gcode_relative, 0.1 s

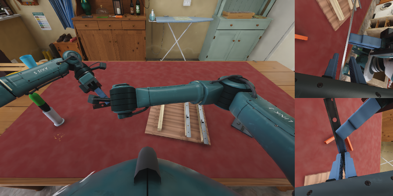R 438 106 178, 64 23 -73, 71 19 68, 7. L 440 167 181, -45 -62 -64, -66 -24 71, 26. Base. Head 0 45. Camera 111 0 527, 71 0 -71, 0 -100 0

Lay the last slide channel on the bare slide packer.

T1 G91 G1 X0.0 Y-0.9 Z-0.2 A-0.1 B0.0 C-0.5 S0.4
T2 G91 G1 X3.9 Y7.0 Z6.0
